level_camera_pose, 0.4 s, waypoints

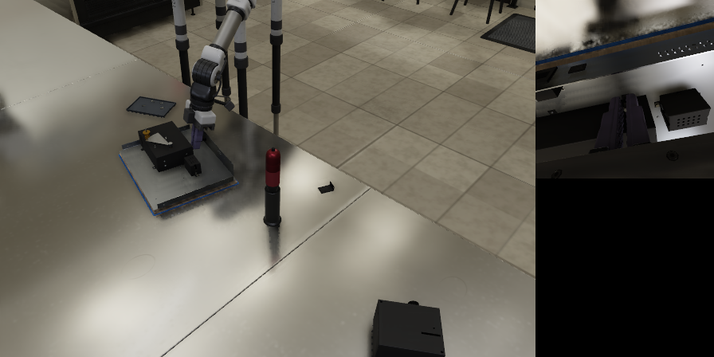R -219 803 1120, -21 97 -14, 52 -1 -86, 6. Base. Camera 856, 0 64 77, 100 0 0
R445701530479597486552499414006 B500500500

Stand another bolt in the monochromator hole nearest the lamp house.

R445702530479597486552499414000
